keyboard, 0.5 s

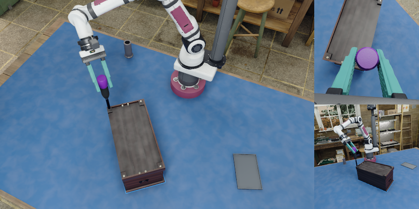R -189 761 601, 27 77 -57, -90 -1 -43, 35. Camera 1068, 0 82 57, 100 0 0

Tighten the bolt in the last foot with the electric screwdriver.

> f2 x10
